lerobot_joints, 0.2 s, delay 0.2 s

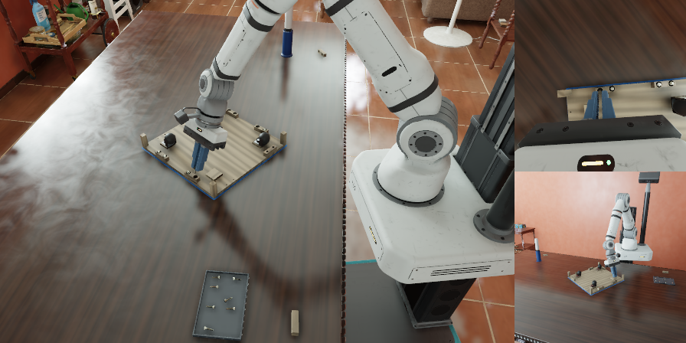R joints 26 36 114 46 28 -108, 561 -161 58, 29 23 -93, 66 -75 2, 6. Torso joints 455. Base. Camera 486 645 776, -7 -73 -68, -99 10 0
{"j1.pos": 25.9, "j2.pos": 36.1, "j3.pos": 113.7, "j4.pos": 45.5, "j5.pos": 28.2, "j6.pos": -108.1, "grip.pos": 5, "t1.pos": 455.0, "forward.pos": 0.0, "left.pos": 0.0, "turn_left.pos": 0.0}

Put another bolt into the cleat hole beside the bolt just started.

{"j1.pos": 25.7, "j2.pos": 36.7, "j3.pos": 113.6, "j4.pos": 46.3, "j5.pos": 27.7, "j6.pos": -108.8, "grip.pos": 5, "t1.pos": 455.0, "forward.pos": 0.0, "left.pos": 0.0, "turn_left.pos": 0.0}
